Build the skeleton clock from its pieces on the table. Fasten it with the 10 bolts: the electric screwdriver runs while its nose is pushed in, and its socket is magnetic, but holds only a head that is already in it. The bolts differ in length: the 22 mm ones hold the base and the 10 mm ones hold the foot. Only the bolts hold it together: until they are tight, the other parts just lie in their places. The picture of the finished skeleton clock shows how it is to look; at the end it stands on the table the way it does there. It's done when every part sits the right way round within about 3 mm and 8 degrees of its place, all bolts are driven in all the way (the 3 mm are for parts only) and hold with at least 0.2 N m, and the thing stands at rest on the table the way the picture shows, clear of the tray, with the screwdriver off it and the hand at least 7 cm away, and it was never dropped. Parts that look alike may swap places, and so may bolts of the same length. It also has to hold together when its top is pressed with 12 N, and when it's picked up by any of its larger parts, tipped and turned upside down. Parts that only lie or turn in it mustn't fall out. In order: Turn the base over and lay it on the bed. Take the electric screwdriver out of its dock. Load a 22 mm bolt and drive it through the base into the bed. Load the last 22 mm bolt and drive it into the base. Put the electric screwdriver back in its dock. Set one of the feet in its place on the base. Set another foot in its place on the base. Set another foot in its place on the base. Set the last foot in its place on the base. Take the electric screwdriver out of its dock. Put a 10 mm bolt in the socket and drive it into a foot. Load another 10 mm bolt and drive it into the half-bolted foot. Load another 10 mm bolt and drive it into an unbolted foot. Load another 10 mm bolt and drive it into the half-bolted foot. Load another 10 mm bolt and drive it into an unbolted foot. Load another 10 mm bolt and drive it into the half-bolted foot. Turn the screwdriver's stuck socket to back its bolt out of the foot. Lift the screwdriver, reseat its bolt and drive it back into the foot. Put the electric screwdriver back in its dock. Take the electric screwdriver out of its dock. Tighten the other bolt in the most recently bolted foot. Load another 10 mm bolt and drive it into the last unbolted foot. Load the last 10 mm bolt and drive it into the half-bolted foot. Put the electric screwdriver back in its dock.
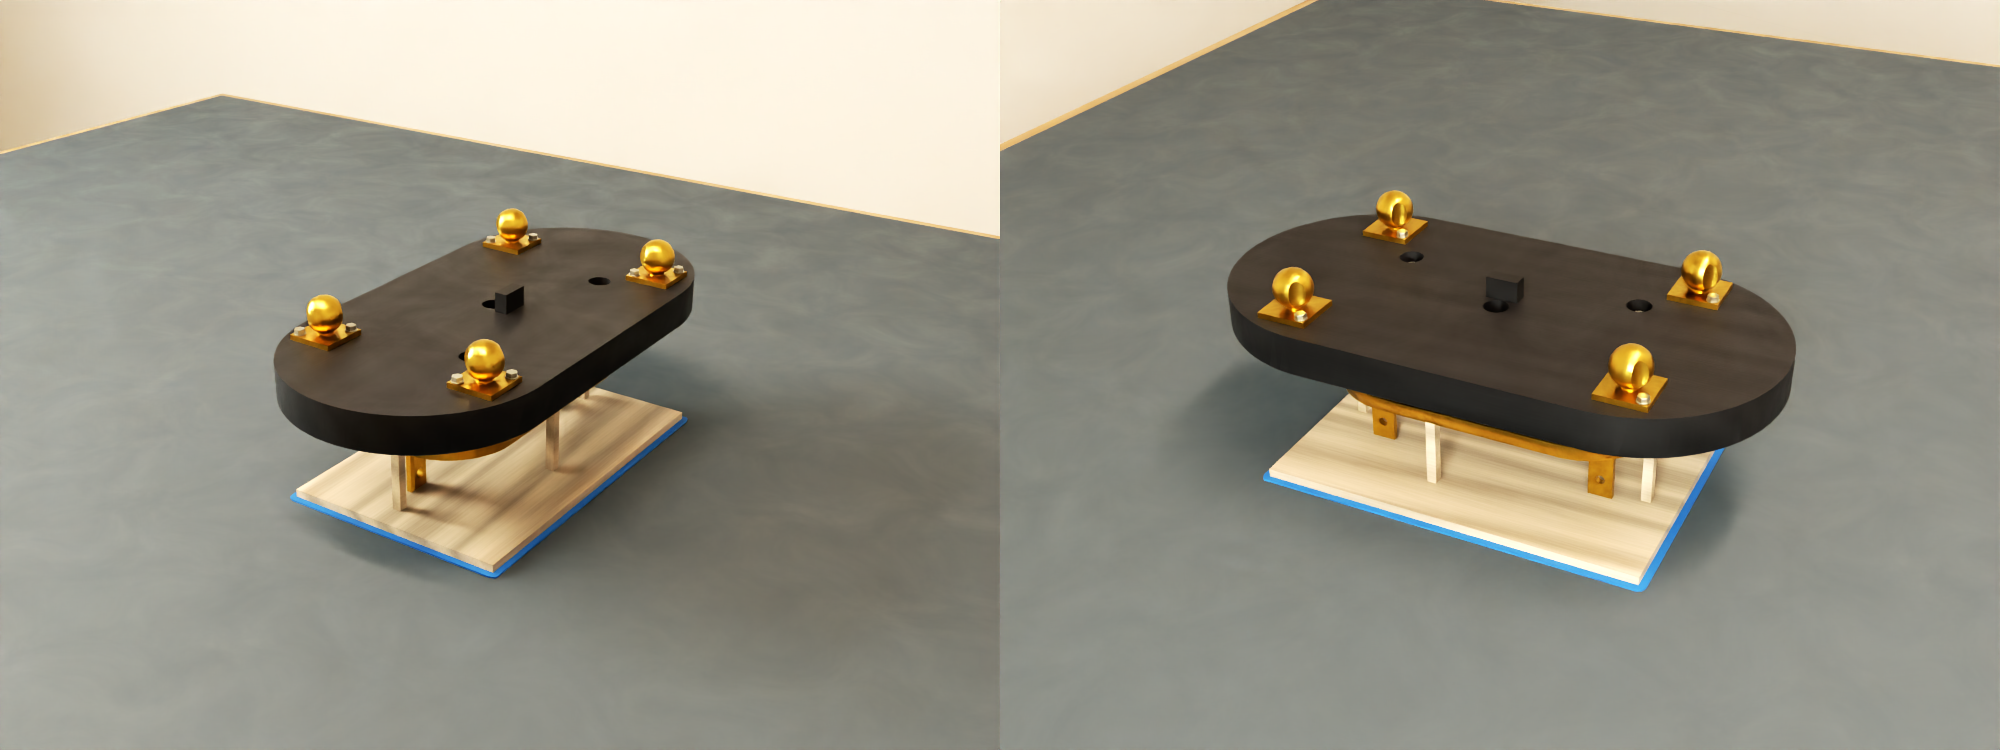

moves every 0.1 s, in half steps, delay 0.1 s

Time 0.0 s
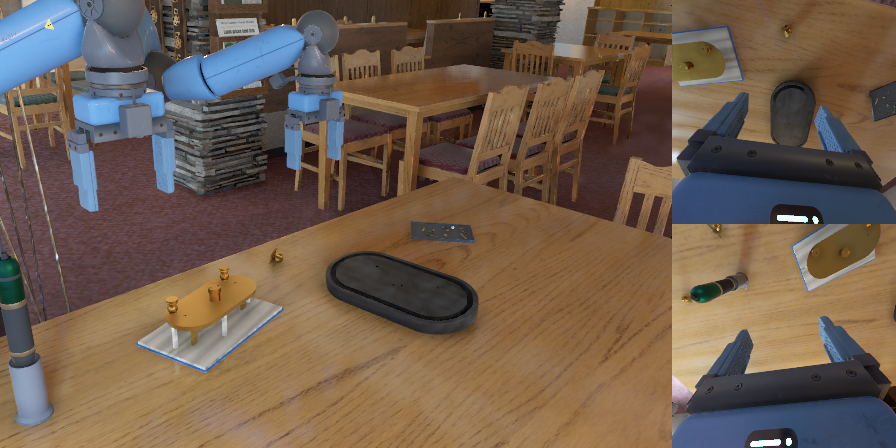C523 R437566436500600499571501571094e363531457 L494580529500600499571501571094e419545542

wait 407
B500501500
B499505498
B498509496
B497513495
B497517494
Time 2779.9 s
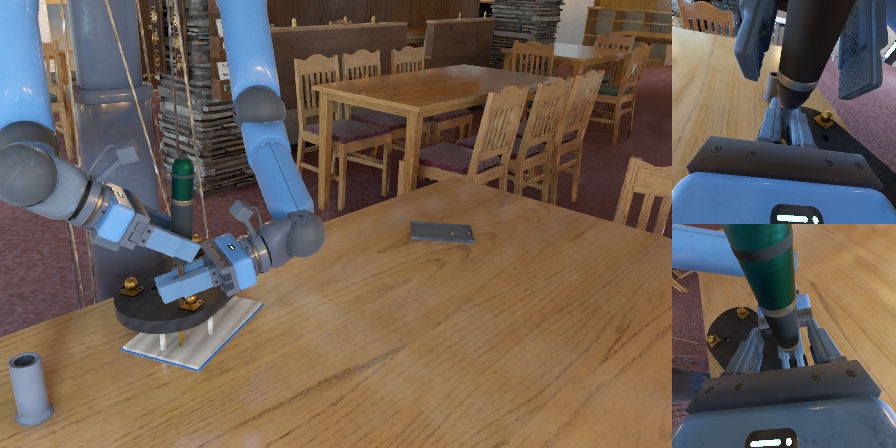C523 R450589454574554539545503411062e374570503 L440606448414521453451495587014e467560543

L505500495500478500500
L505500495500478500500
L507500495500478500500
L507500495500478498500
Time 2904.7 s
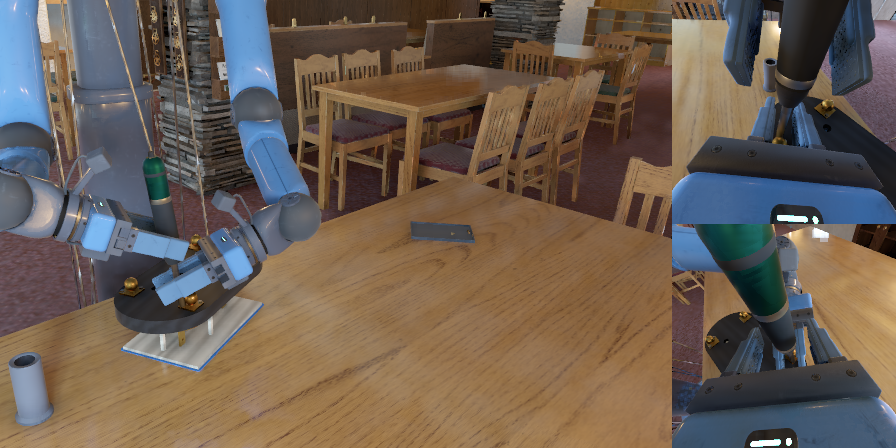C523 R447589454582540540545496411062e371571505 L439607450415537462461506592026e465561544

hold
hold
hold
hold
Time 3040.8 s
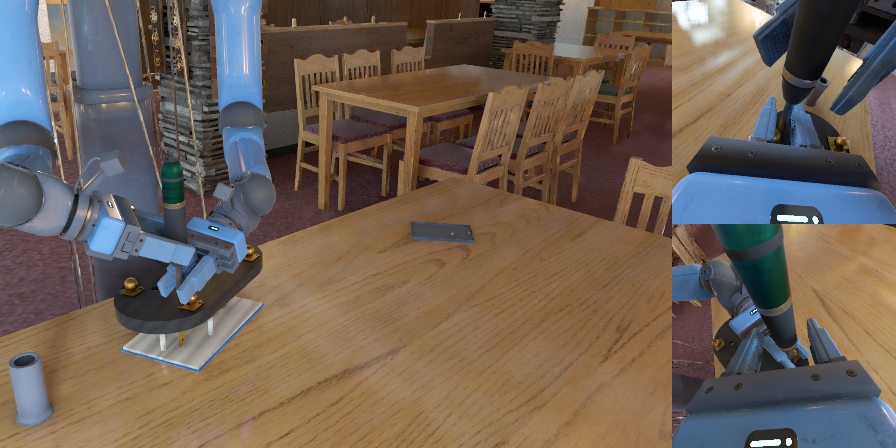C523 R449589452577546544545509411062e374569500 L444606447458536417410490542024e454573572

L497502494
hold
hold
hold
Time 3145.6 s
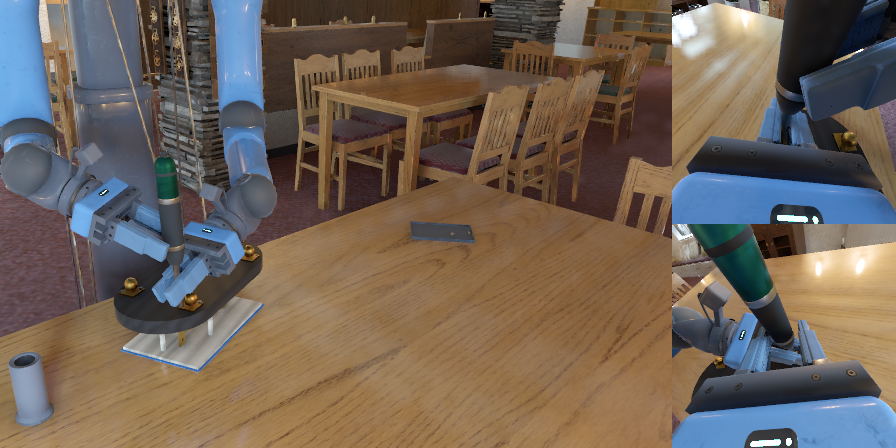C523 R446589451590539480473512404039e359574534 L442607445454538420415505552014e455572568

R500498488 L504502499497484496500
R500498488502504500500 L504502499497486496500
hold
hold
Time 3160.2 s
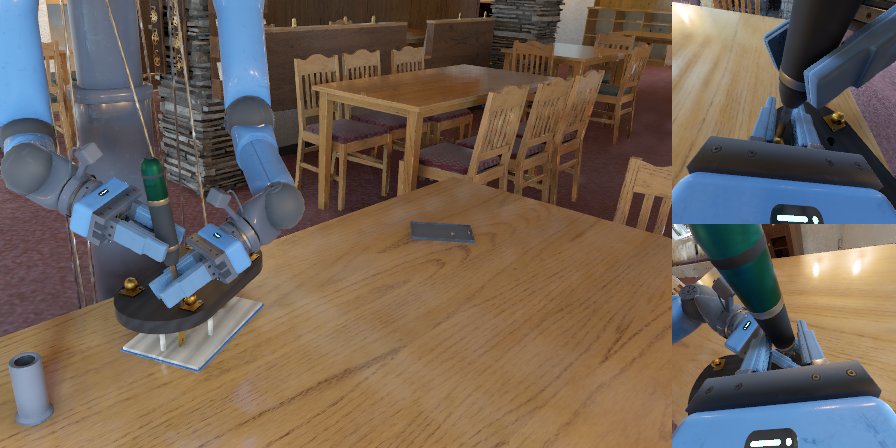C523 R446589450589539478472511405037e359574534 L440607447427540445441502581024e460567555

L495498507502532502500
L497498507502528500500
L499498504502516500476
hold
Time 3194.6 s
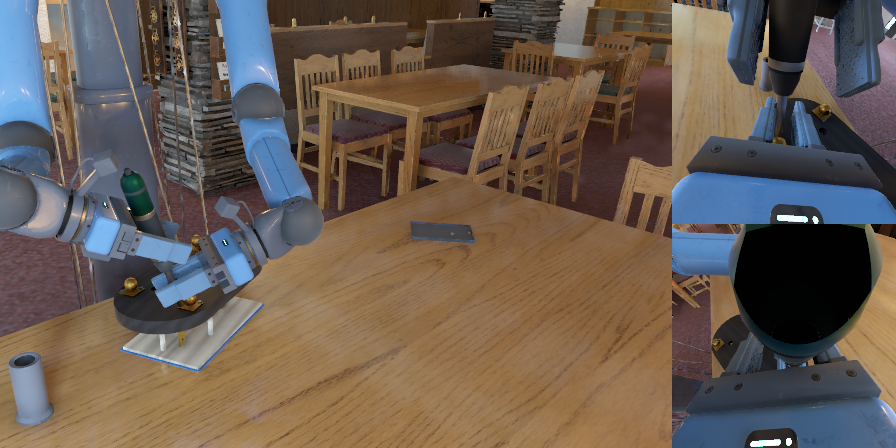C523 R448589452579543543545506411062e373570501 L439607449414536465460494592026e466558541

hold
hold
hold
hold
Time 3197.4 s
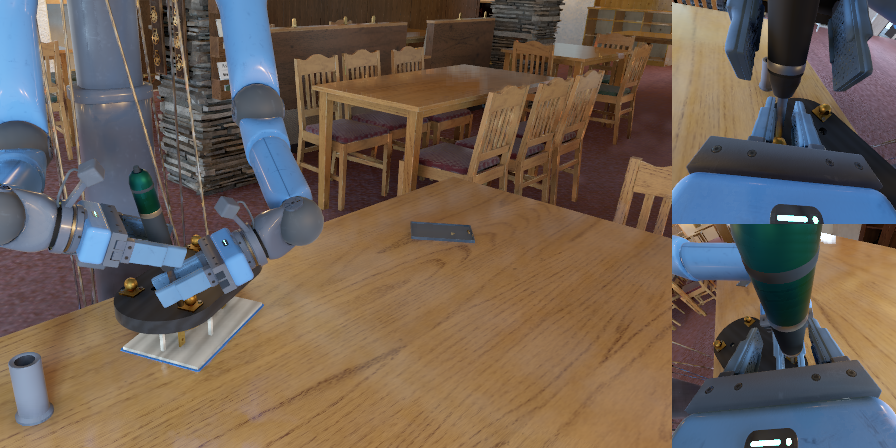C523 R446589450582534546546508411064e372569500 L439607449414536465460494592026e466558541

R493500495507500491500
R491498495505500491500
R491498495505500493500
R493500495507500493500
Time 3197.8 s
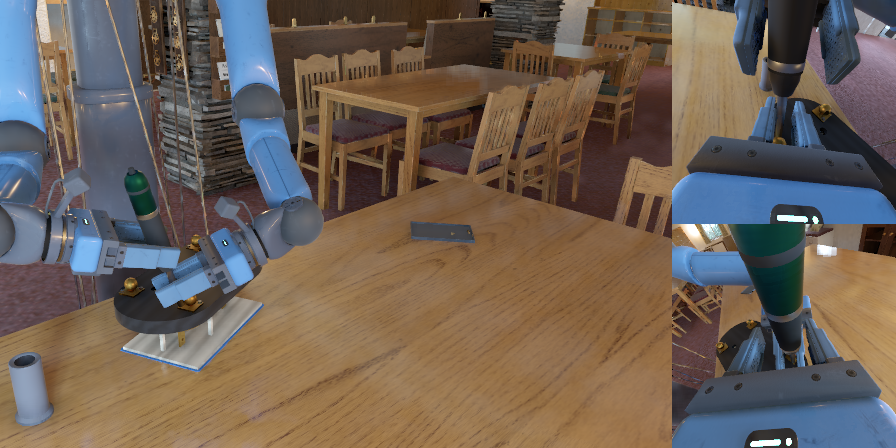C523 R445589449584527547546509412058e372569498 L439607449414536465460494592026e466558541

R493502495507500493503
R495502495505502495500
hold
R500498500500500500496
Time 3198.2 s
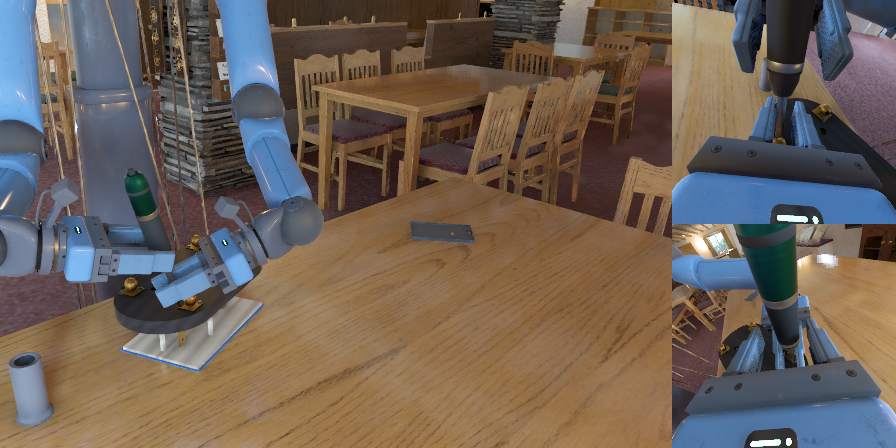C523 R443589448585521548546511412061e371568497 L439607449414536465460494592025e466558541

hold
hold
R500500500500500500505
hold
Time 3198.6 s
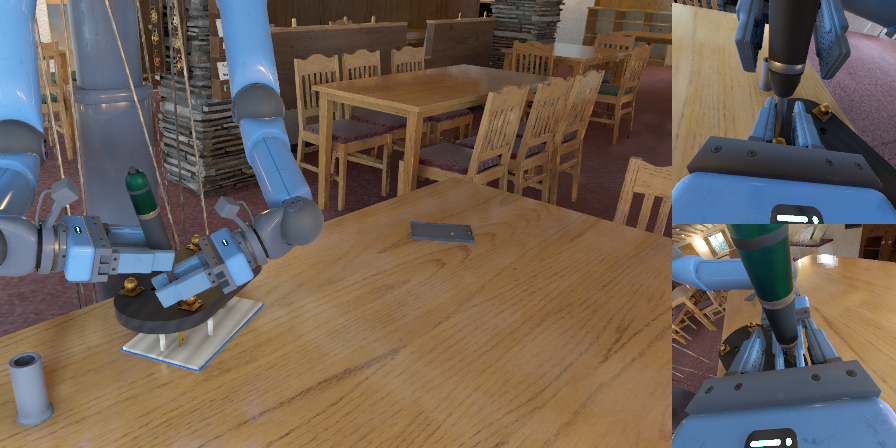C523 R443589448585522548546511412056e371568497 L439607449414536465460494592025e466558541

hold
hold
hold
hold
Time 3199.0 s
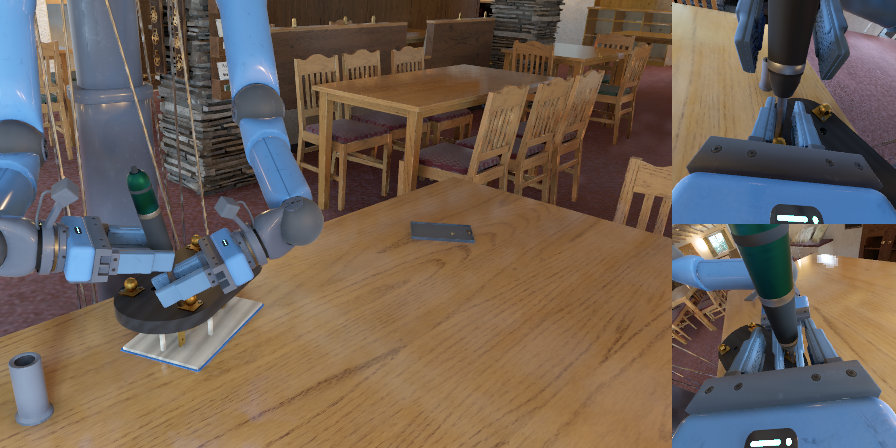C523 R444589448585522548546511412056e371568496 L439607449414536465460494592026e466558541

hold
hold
hold
hold
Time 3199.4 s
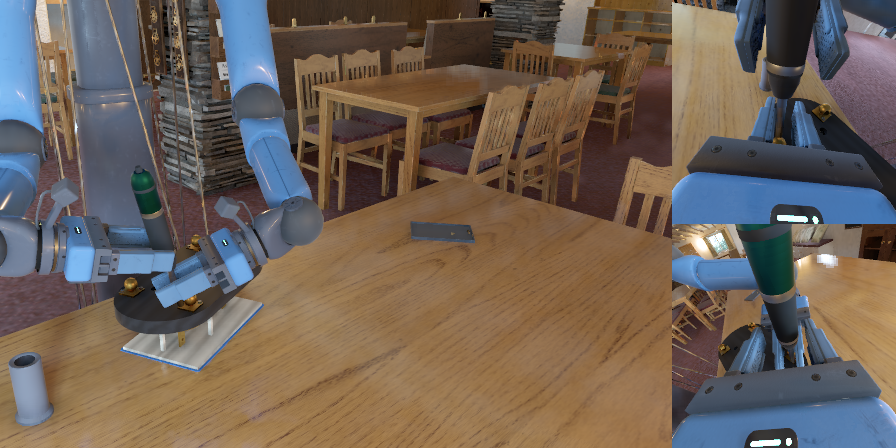C523 R443589448585522548546511412056e371568496 L439607449414536465460494592025e466558541

hold
hold
hold
hold
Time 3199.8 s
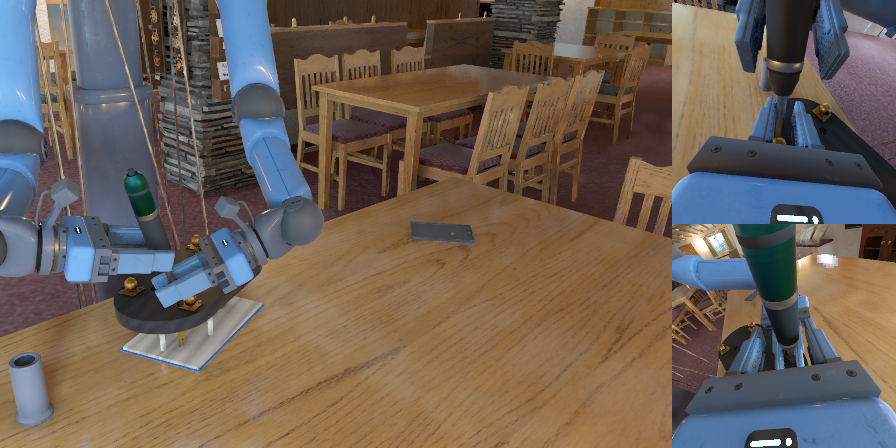C523 R444589448585522548546511412056e371568496 L439607449414536465460494592025e466558541

hold
hold
hold
hold
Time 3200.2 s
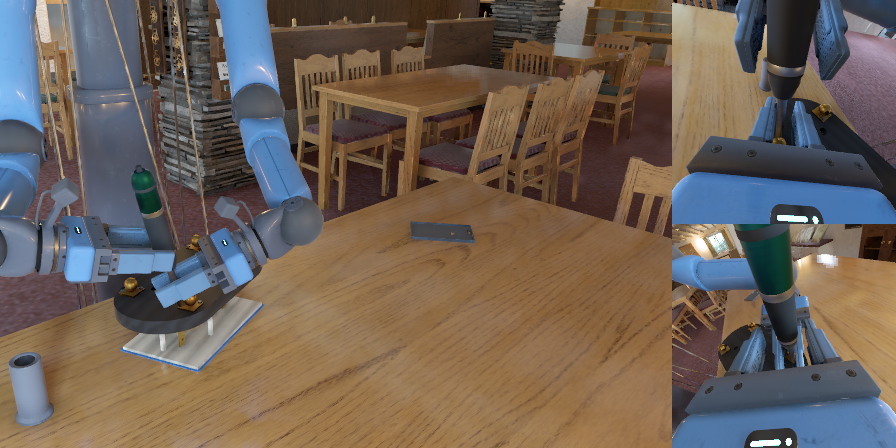C523 R443589448585522548546511412056e371568496 L439607449414536465460494592025e466558541

hold
hold
hold
hold
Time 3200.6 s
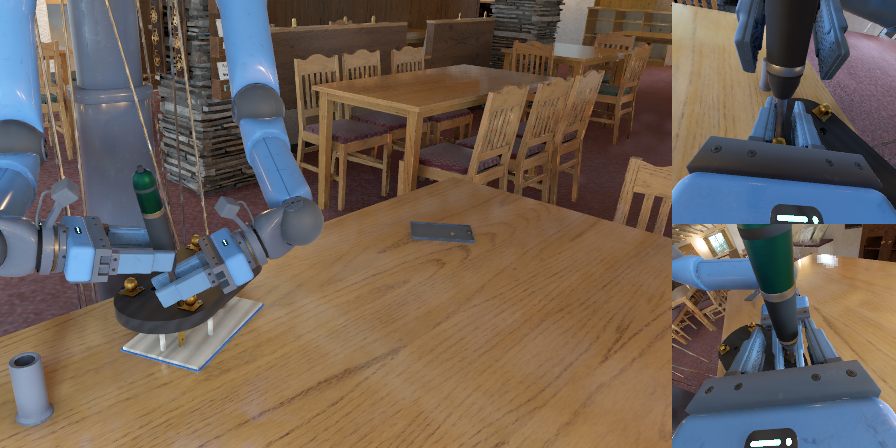C523 R444589448585522548546511412056e371568496 L439607449414536465460494592026e466558541

hold
hold
hold
hold
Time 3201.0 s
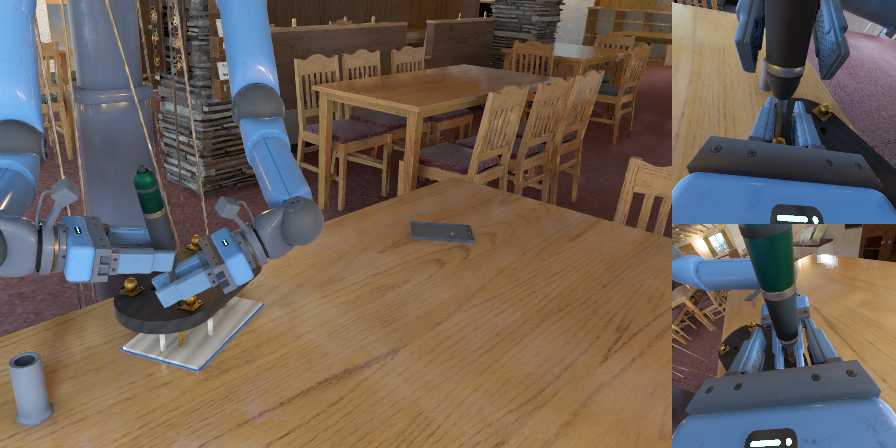C523 R444589448585522548546511412056e371568496 L439607449414536465460494592026e466558541

hold
hold
hold
hold
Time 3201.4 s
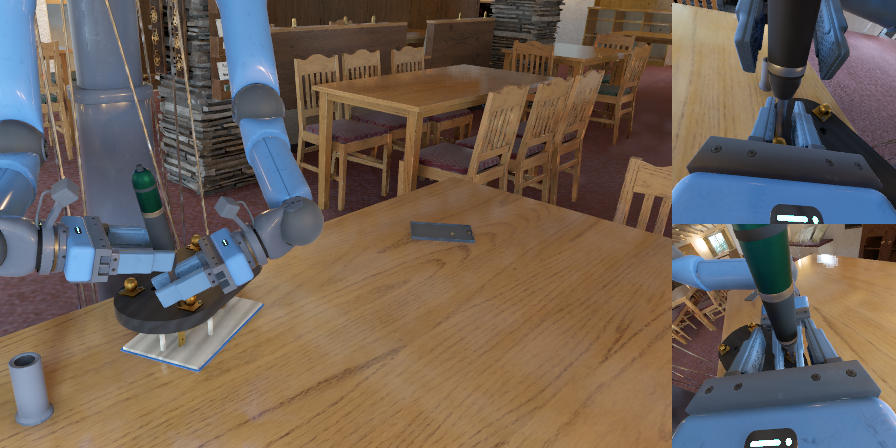C523 R444589448585522548546511412056e371568496 L439607449414536465460494592025e466558541

hold
hold
hold
hold
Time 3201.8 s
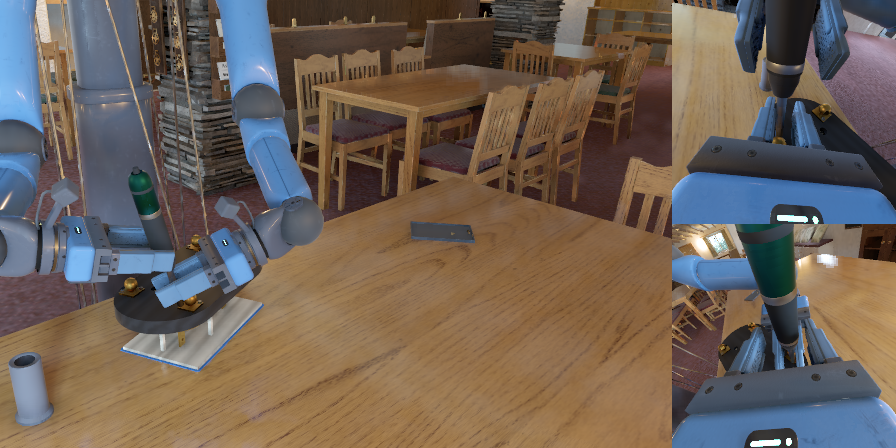C523 R444589448585522548546511412056e371568496 L439607449414536465460494592025e466558541

hold
hold
hold
hold
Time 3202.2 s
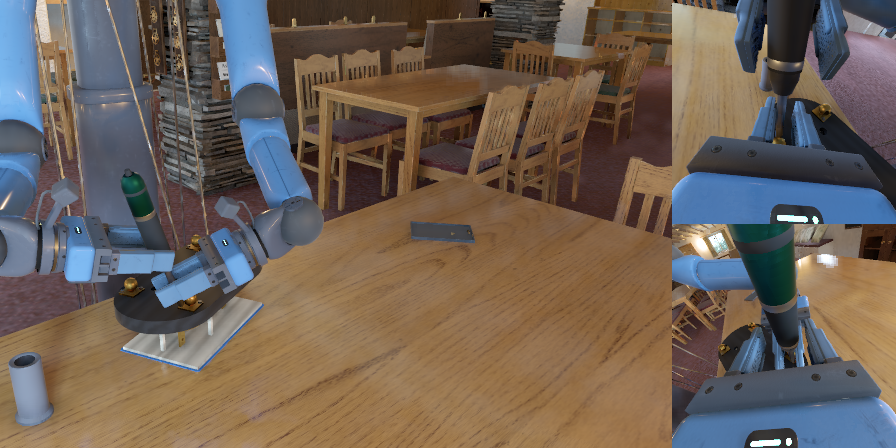C523 R444589448585522548546511412056e371568496 L439607449414536465460494592025e466558541

hold
hold
hold
hold
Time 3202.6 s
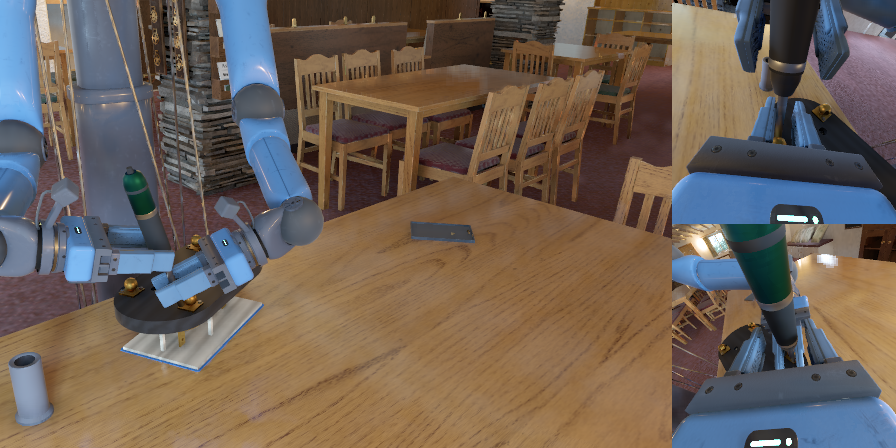C523 R443589448585522548546511412056e371568496 L439607449414536465460494592025e466558541

hold
hold
hold
hold
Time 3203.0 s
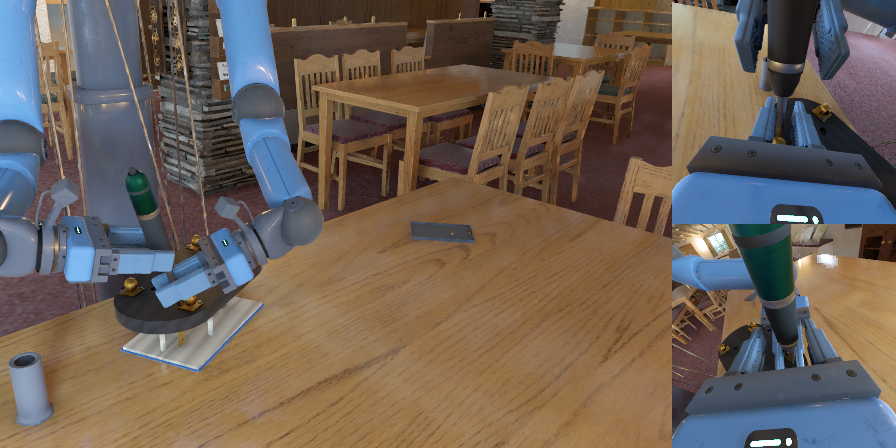C523 R444589448585522548546511412056e371568496 L439607449414536465460494592026e466558541

hold
hold
hold
hold
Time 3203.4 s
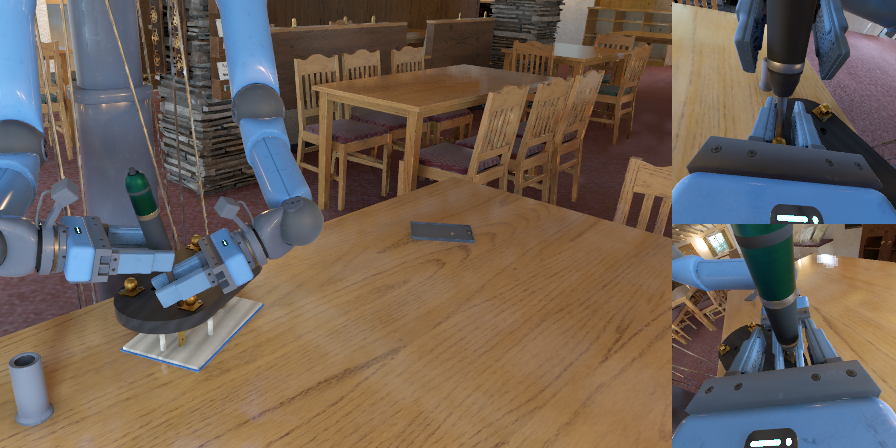C523 R444589448585522548546511412056e371568496 L439607449414536465460494592025e466558541

hold
hold
hold
hold
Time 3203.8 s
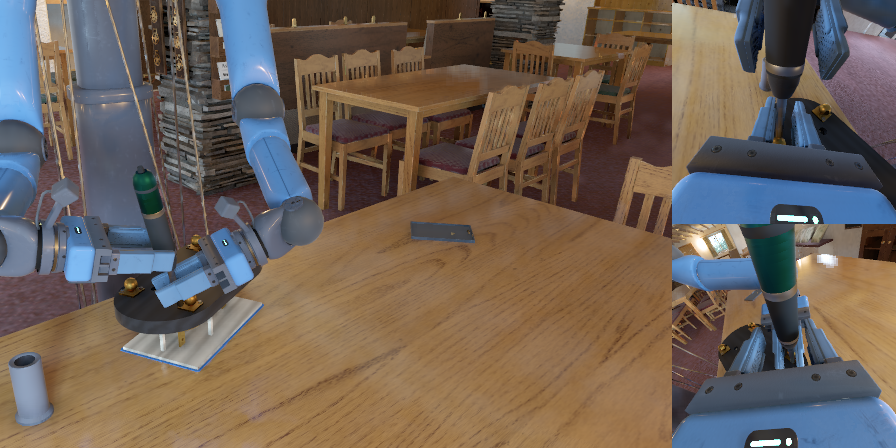C523 R444589448585522548546511412056e371568496 L439607449414536465460494592026e466558541

hold
hold
hold
hold
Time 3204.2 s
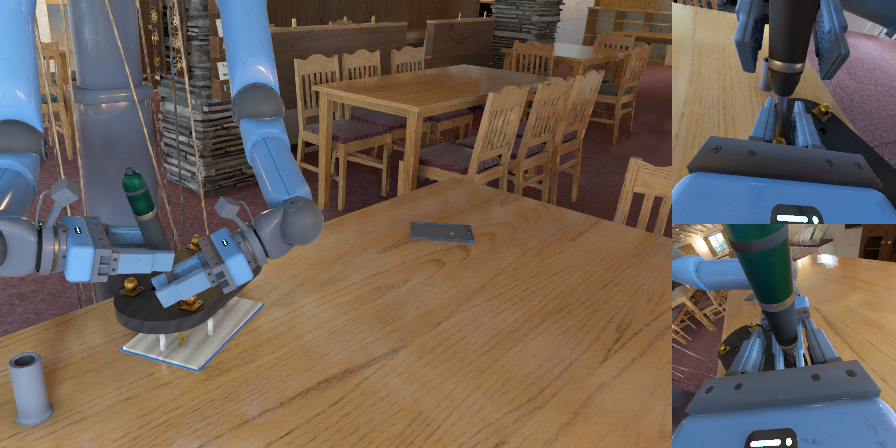C523 R443589448585522548546511412056e371568496 L439607449414536465460494592025e466558541

hold
hold
hold
hold
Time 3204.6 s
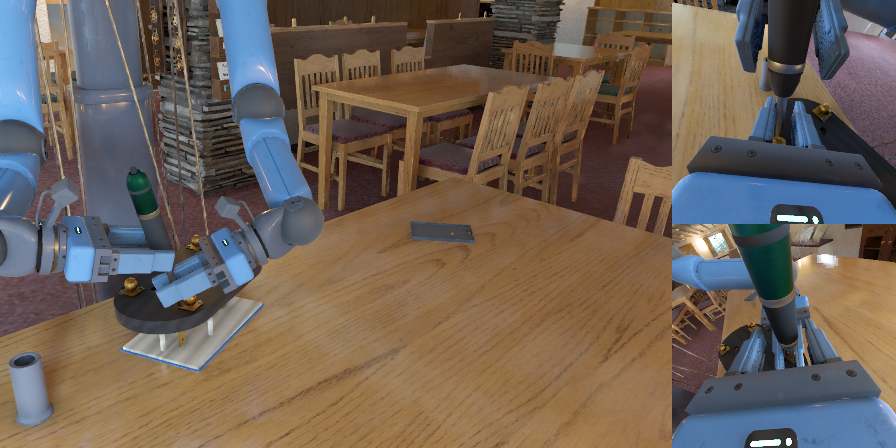C523 R444589448585522548546511412056e371568496 L439607449414536465460494591026e466558541

hold
hold
hold
hold
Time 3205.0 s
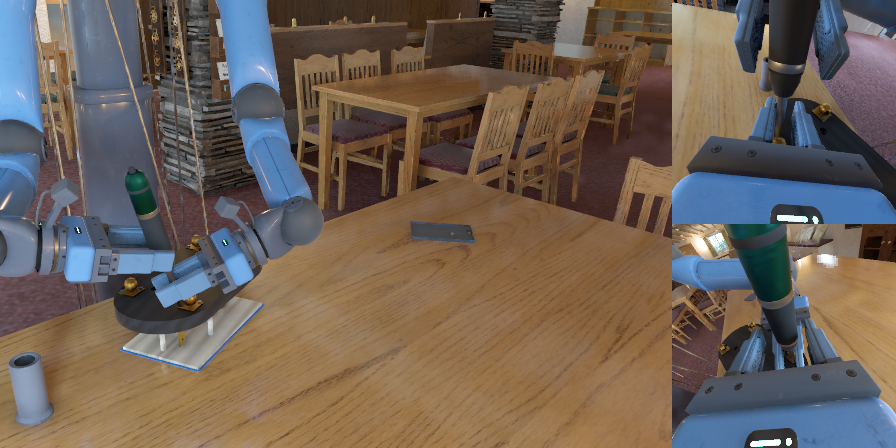C523 R443589448585522548546511412056e371568496 L439607449414536465460494592025e466558541

hold
hold
R500498502500500500490
R502500502
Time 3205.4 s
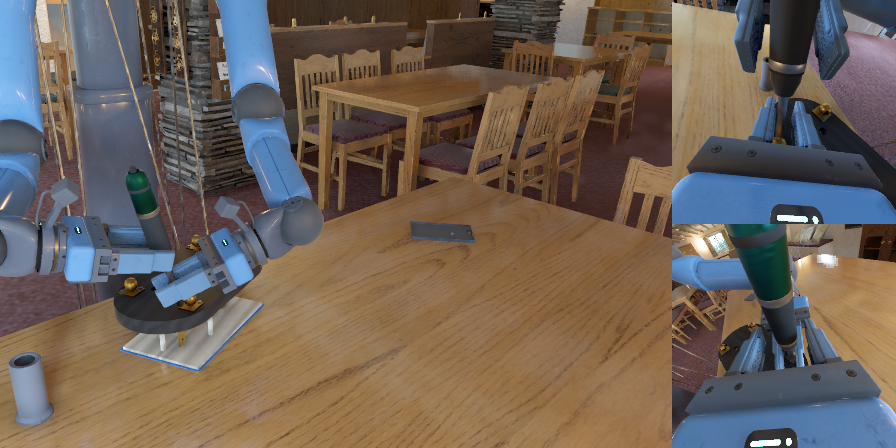C523 R444589448585522548546511412056e371568496 L439607449414536465460494592025e466558541

R504500499500500502484
R504498499501500504500
R502498502501498504500
hold
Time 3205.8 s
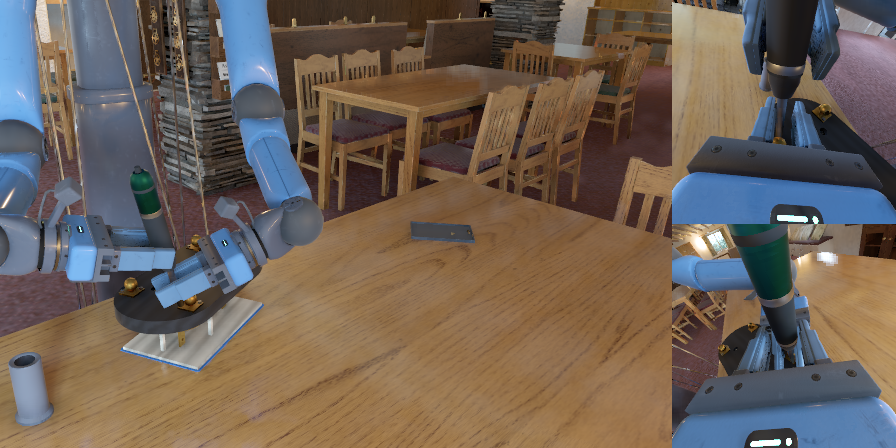C523 R444589448585523548546512412040e372568496 L439607449414536465460494592025e466558541

R500498500500500502500
R500498500500500502460
hold
hold
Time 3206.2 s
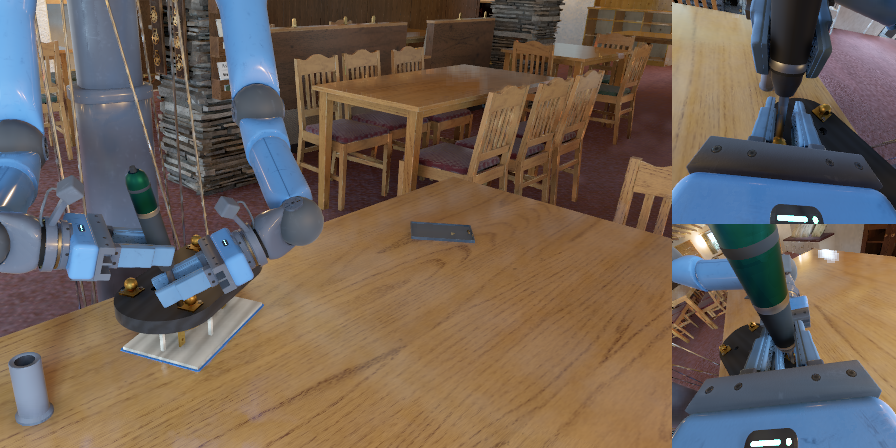C523 R444589448584524548546513412030e372568496 L439607449414536465460494592025e466558541

R498500502500500500500
hold
hold
hold
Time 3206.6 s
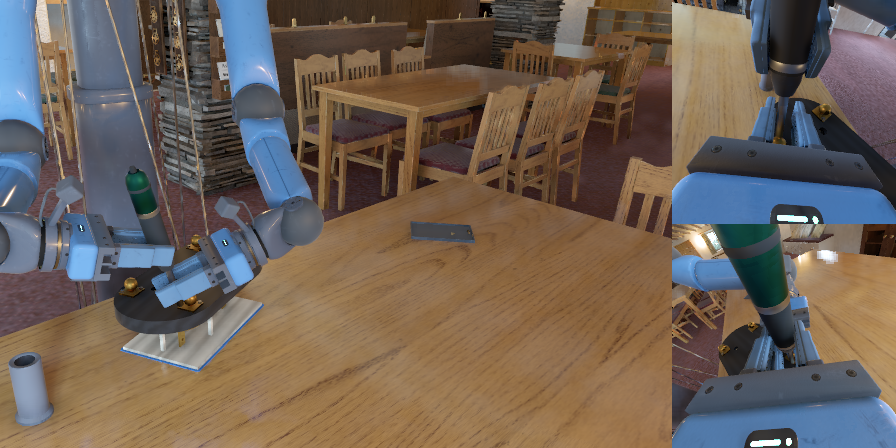C523 R444589448584524548546512412030e372568496 L439607449414536465460494592025e466558541

hold
hold
R500500502
hold
